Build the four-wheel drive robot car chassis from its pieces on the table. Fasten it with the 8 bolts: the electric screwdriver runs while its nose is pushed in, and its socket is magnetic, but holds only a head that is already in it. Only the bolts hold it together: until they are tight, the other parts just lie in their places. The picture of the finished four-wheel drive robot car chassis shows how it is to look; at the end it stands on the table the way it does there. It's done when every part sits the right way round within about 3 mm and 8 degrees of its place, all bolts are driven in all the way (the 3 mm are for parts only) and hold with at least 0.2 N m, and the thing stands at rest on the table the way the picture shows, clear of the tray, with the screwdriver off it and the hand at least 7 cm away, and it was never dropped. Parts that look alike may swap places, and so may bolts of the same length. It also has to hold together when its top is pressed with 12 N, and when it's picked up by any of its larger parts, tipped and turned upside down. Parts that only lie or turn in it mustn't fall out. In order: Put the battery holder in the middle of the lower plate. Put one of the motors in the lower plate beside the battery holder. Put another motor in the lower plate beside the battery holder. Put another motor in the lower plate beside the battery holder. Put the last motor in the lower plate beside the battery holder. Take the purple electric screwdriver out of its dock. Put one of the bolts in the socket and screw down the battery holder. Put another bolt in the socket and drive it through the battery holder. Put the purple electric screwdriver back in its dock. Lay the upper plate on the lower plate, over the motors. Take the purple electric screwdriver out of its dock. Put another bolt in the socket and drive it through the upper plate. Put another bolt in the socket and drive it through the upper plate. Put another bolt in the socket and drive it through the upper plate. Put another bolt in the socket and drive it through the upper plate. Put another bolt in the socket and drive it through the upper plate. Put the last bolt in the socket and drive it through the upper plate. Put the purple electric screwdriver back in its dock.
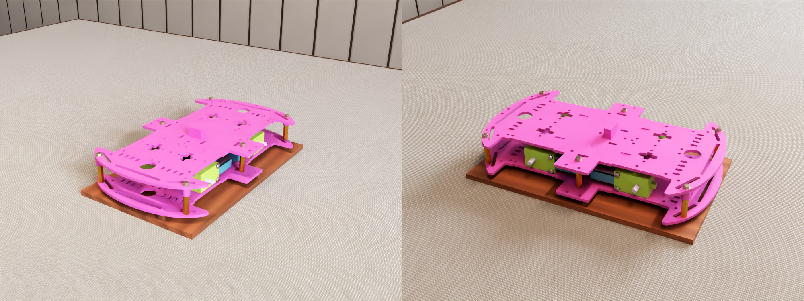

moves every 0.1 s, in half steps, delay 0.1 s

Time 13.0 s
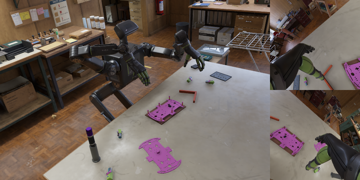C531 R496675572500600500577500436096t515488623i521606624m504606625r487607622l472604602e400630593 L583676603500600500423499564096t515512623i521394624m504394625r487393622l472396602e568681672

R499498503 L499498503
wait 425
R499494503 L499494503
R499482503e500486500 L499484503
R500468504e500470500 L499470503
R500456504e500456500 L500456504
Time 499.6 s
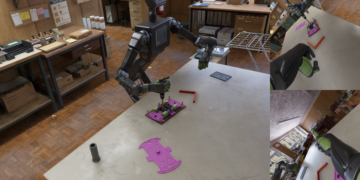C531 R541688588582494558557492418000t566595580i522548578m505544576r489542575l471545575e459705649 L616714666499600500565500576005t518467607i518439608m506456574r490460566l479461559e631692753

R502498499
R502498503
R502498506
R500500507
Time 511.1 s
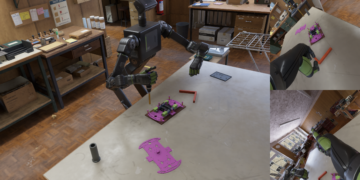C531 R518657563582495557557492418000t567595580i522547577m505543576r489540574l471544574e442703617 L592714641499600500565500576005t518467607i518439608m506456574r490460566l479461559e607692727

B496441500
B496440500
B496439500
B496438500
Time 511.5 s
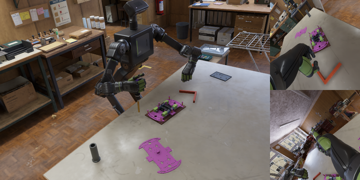C531 R500658544582495557557492418000t567595580i522547577m505543576r489540574l471544574e424703598 L574714623500600500565500576005t518467607i518439608m506456574r490460566l479461559e589692709

B497437500
B497438500
B496438500
B496439500
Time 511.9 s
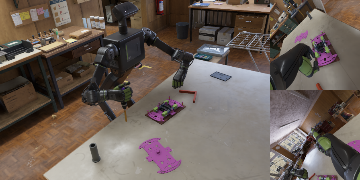C531 R483658527582495557557492418000t567595580i522547577m505543576r489540574l471544574e405703578 L558714605500600500565500576005t518467607i518439608m506456574r490460566l479461559e570692689

B496440500
B496443500
B497446500
B497449500
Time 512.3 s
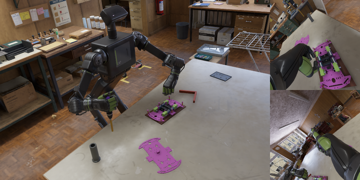C531 R465658507582495557557492418000t567595580i522547577m505543576r489540574l471544574e387703559 L539714586499600500565500576005t518467607i518439608m506456574r490460566l479461559e552692670

B497453500
B497457500
B498462500
B498466500
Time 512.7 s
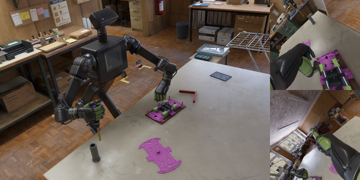C531 R448658490582495557557492418000t567595580i522547577m505543576r489540574l471544574e372703544 L522714568500600500565500576005t518467607i518439608m506456574r490460566l479461559e538692655

B498470500
B498475500
B499481500
B499487500
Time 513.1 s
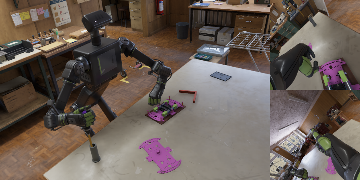C531 R438658480582495557557492418000t567595580i522547577m505543576r489540574l471544574e363703534 L513715559500600500564500576005t518467607i518439608m506456574r490460566l479461559e528692645

B500492500
hold
hold
hold
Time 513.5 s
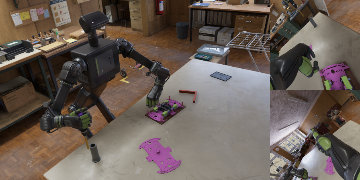C531 R436658477582496557557492418000t567595580i522547577m505543576r489540574l471544574e360703531 L510714556500600500565500576005t518467607i518439608m506456574r490460566l479461559e526692642

hold
hold
hold
hold
